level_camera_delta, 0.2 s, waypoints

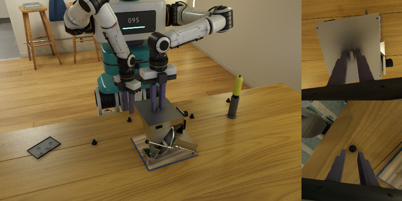R -103 686 1008, 0 100 1, 75 0 -66, 30. L 28 552 833, 0 100 -1, 92 1 39, 21. Base. Camera 753, 0 53 85, 100 0 0

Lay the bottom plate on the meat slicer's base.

R500500500 L500500500500500500505 B500500500
